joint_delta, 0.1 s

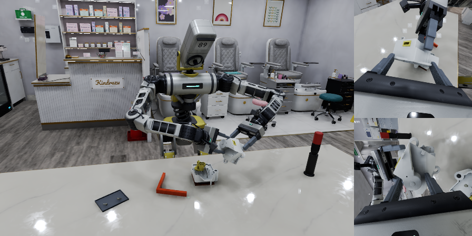R joints 67 24 -71 75 -53 63 6, 471 54 189, -24 87 -43, 30 -36 -88, 60. L joints 65 61 -74 108 -65 36 129, 476 115 192, 30 -81 -50, -95 -30 -8, 93. Torso joints 385. Base. Camera 1327 -342 645, -92 19 -34, 20 98 1

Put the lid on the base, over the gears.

R501500500501500500501493 L499500501500501499499490 B500500500
